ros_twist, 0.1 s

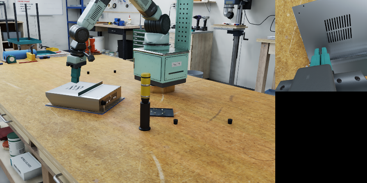R 522 -40 890, 7 -15 -99, -88 -47 1, 6. Camera 1094 1133 1217, -61 -74 -29, -78 63 1

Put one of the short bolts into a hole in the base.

twist: {linear: {x: 0.137, y: -0.165, z: -0.011}, angular: {x: 0.30, y: 0.20, z: 0.04}}
gripper: {position: 0.000}
